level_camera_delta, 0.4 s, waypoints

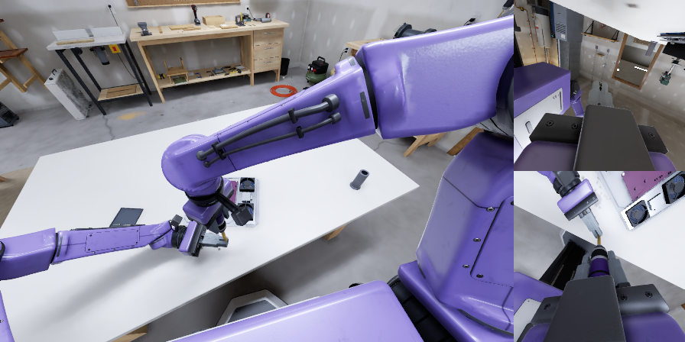R -94 397 184, 0 100 0, 45 0 89, 32. L -103 551 185, 99 0 -11, 11 0 99, 3. Base. Camera 659, 0 75 66, 100 0 0

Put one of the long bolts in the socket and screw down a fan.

R500500500500499500468 L500492499500500500503 B500500499
